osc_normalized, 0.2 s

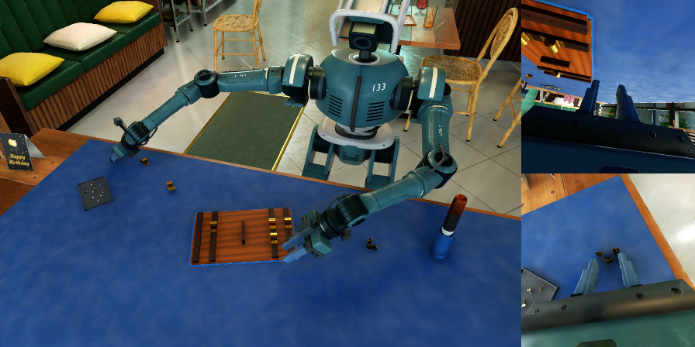R 330 -841 786, -11 -70 -71, -99 15 0, 34. L 639 -84 855, 25 -67 -69, 94 35 0, 30. Base. Camera 1258 72 1663, -72 -26 -64, -32 95 -3

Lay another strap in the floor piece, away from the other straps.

[-0.011, -0.036, -0.037, 0.000, 0.000, 0.000, 0.37, 0.000, 0.000, 0.000, 0.000, 0.000, 0.000, 0.46, 0.000, 0.000, 0.000]
